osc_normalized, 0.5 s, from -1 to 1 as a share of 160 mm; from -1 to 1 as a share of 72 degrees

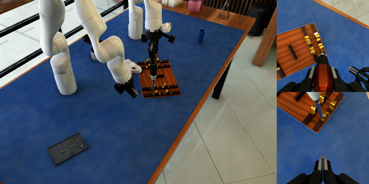R 436 -261 870, 8 32 -94, 97 -25 0, 2. L 443 -89 972, 15 -16 -98, 33 -92 20, 30. Camera 875 -877 1617, -40 60 -70, 83 55 0

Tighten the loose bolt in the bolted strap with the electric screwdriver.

[0.000, 0.000, 0.000, 0.000, 0.000, 0.000, 1.00, 0.006, 0.002, -0.076, 0.000, 0.000, 0.000, 0.99]
